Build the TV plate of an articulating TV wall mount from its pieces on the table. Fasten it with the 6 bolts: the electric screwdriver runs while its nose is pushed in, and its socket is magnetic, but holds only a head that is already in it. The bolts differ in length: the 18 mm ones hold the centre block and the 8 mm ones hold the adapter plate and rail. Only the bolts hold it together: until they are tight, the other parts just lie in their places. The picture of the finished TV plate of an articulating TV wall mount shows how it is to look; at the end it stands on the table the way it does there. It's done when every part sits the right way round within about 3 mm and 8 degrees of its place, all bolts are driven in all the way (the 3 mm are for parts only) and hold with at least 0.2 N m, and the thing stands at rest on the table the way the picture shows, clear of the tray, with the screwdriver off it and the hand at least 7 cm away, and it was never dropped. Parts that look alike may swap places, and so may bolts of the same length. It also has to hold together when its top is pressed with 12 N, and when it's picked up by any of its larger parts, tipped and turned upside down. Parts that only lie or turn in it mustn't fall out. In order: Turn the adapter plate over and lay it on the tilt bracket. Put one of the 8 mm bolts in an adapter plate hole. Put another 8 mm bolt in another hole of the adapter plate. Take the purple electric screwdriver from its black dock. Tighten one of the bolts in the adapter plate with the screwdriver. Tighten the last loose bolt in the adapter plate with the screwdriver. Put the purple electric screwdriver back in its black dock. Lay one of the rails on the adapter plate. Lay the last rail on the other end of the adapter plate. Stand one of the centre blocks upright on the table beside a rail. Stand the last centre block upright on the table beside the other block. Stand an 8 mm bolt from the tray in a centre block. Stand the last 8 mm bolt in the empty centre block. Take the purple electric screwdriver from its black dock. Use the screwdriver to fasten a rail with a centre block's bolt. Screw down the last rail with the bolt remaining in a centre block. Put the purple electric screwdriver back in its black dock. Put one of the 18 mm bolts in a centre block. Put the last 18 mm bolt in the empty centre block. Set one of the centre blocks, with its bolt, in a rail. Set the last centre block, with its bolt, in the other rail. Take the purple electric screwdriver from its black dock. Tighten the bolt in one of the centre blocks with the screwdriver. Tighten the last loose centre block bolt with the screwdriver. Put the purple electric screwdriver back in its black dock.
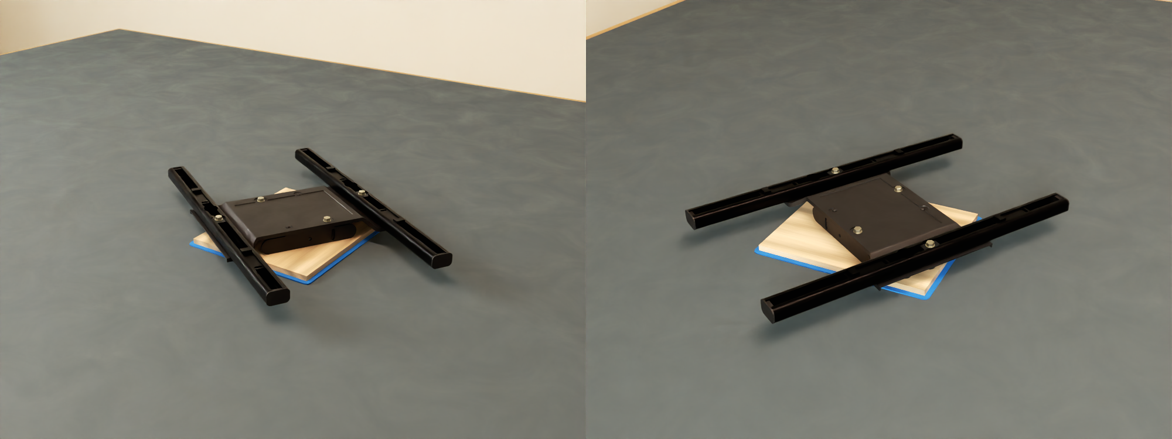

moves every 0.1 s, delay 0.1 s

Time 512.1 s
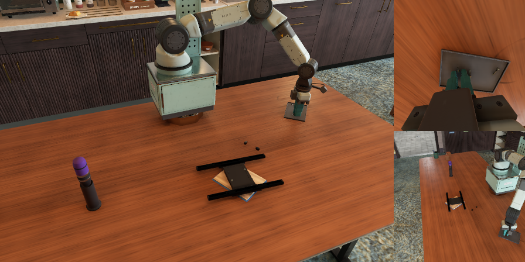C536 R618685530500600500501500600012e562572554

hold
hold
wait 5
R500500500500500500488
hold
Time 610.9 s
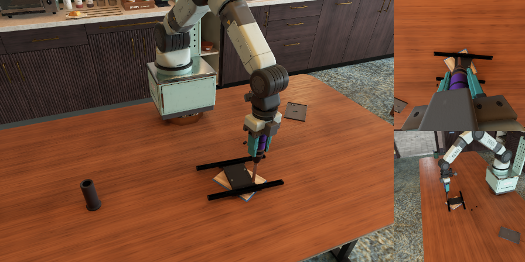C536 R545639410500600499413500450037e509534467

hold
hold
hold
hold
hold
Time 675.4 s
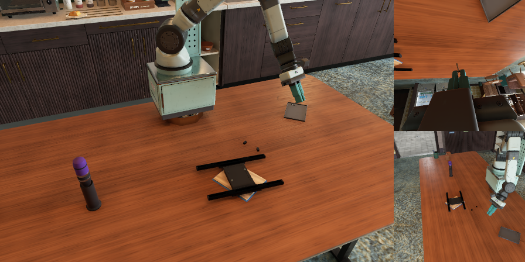C536 R604646494535579449580503560006e543529525

R481502476488515493500
R481504475488515494500
R479507476488515494500
R479509477487515495500
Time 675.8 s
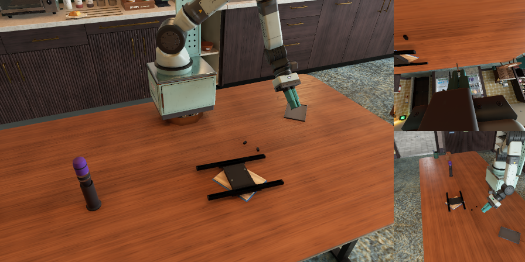C536 R596647483529565430591503540006e546533527

R478511478487515496500
R476514479487515497500
R476516481487515498500
R476518483487515498500
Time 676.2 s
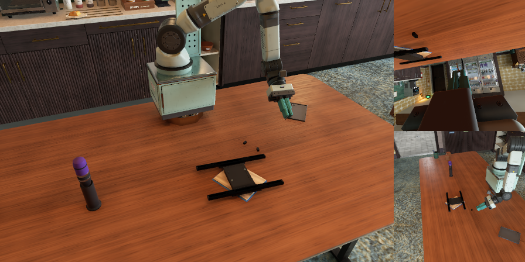C536 R586652474516550415598503520006e554543529

R475520483487514499500
R476522483486514499500
R477523483486515499500
R479524484488514499500
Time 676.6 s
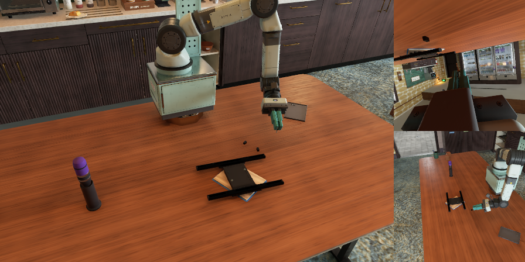C536 R576661467498532405600502498006e562560531

R481525486490512499500
R487523491493508499500
R493519496
R498512499499501500500
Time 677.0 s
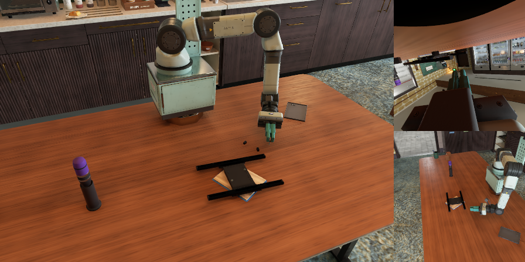C536 R570671462483520403599500483006e566578529

R500505500
hold
hold
hold
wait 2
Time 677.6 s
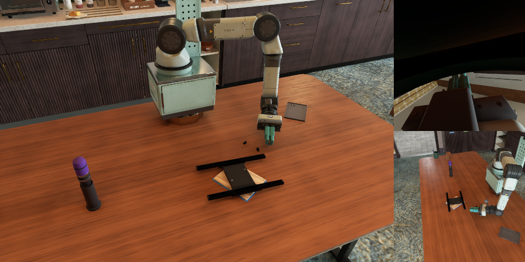C536 R570673462483520403598500483006e566581529

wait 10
R498500501
R492500502
R485501503
R481501503
R481502503
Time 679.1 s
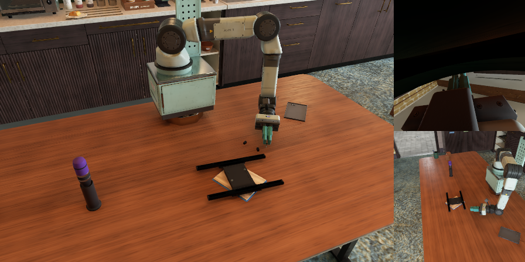C536 R566673463483520403599500483006e566581530

R486504503
R491506502
R496504501
hold
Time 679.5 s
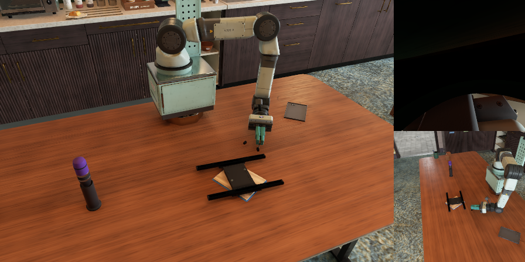C536 R560674464483520403599500483006e567582531

R500500500
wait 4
R500501499
R500502499
R500503499
R500503500
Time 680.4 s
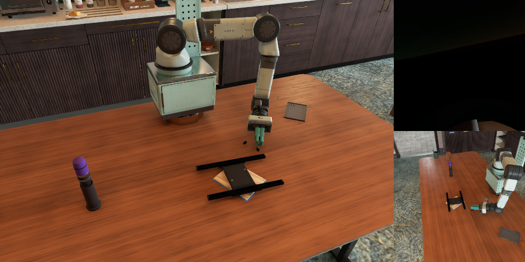C536 R560675464483520403598500483006e567583531

R500503500
R500503500
R500503500
R500503500
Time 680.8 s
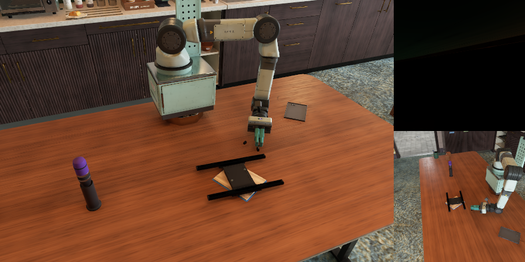C536 R560676464483520403598500483006e567584531

R500503500
hold
hold
hold
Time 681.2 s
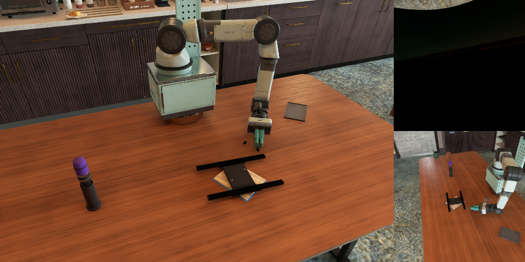C536 R560678464483520403598500483006e567585531

hold
hold
Re500502509
R500500500500500500514
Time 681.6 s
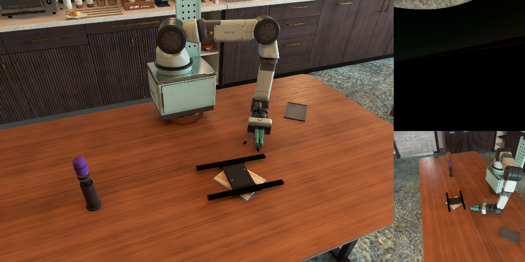C536 R560678464483520403598500483006e567585531

R500500501500500500508
hold
R500500500
hold
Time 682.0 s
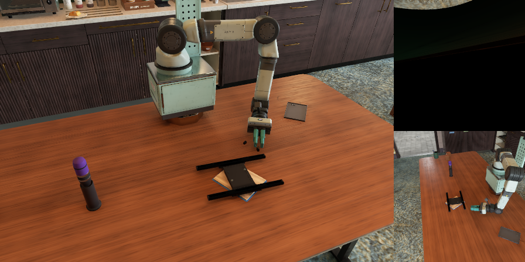C536 R560678464483520403598500483014e567585533

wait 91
R500494500
R501487501
R506483505503504499500
R511484509506510497504
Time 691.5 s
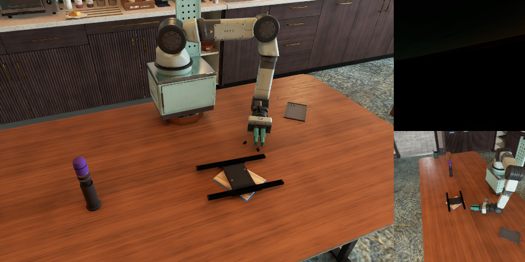C536 R560675464483520403598500483014e567583533

R516489513509514496500
R518493515510515496500
R518496516510515496500
R519497516510516495500
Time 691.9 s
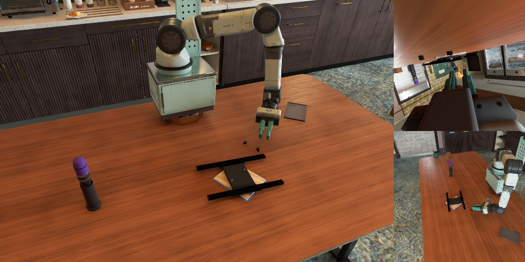C536 R566670469468531410594498466018e565573528

R519497518510517494500
R519497518510516494500
R519497519510516494503
R518498519509516493500
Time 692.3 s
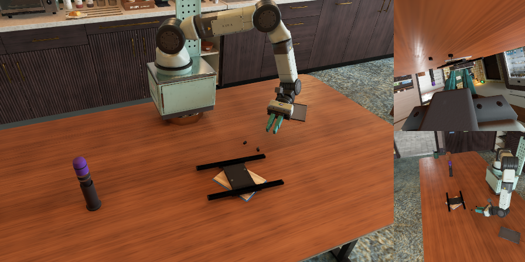C536 R574669476452546425584498445018e564569521

R519500521508516492500
R519501522508516492497
R520502524508516492500
R519501523508516491500
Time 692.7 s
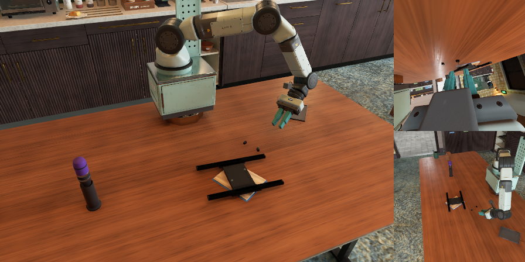C536 R582668485443560444569497428021e563570517

R519501525507516490500
R519501525506516490500
R518502526505516490500
R517502527505516490500
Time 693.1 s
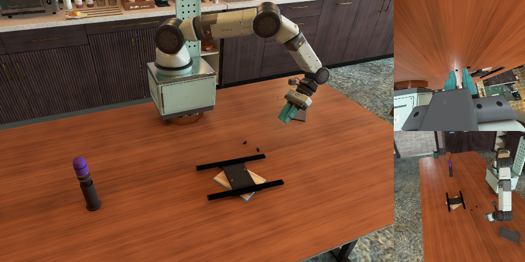C536 R590669495441573464550498413018e563572515

R518502528505516489505
R519502527504516489500
R520502528503516489500
R518503528503516489500
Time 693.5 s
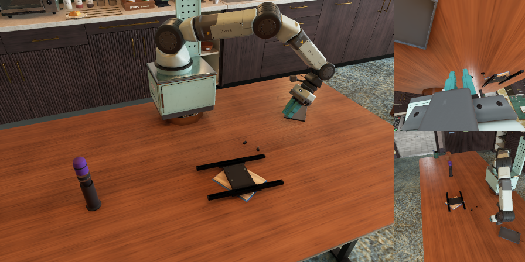C536 R597669506447583482529498404022e563572514

R518502528502516488500
R517502528501516488500
R517501529501516488500
R516502528501516489500
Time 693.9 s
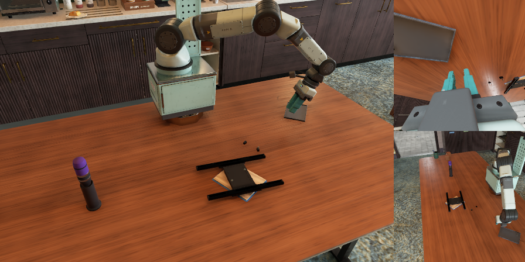C536 R605670518459591495505497400023e563569515

R517502529500516488500
R515503530498515489500
R515503531498516488500
R515503531497516488500
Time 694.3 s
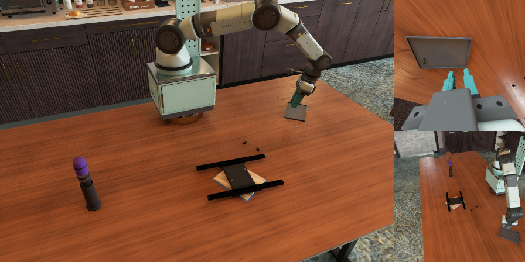C536 R611671530474596502483498402023e562565519

R514503530497516488500
R514504531497516489500
R513506527497515490500
R511509525497513491500
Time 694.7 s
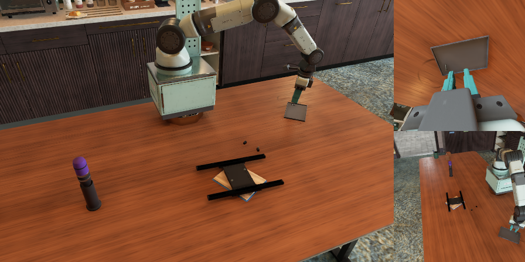C536 R617673543490600503460499408023e562561528

R508512517498509493500
R504514508
R501510501500501499500
hold
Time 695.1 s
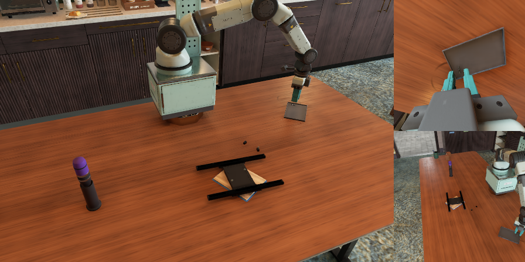C536 R620677550500600500448500414023e563563536

hold
R500500500
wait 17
R500501500500500500487
R500503500
R500504500499501500500
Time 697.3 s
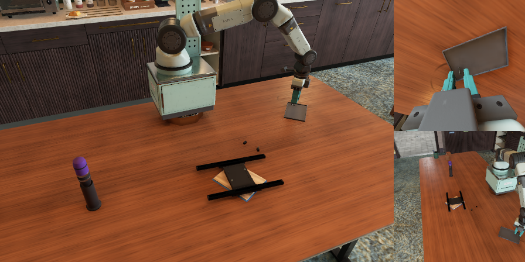C536 R620678550500600501448501414023e563563536

R500505500
R500506500
R500506499500501500500
R500505500
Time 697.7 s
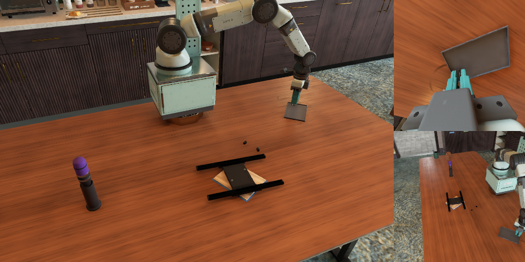C536 R620680550500600500447500415010e563565537

R500505500
R500505500
R500505500
R499505500
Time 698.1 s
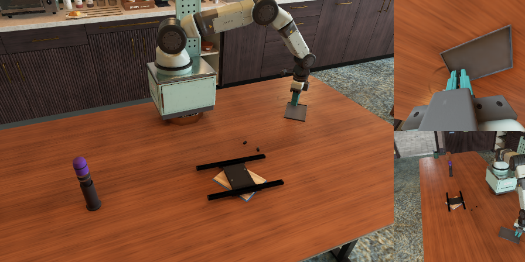C536 R620683550500600500447500415010e564567537

R499504500
R500503500
hold
R500502500
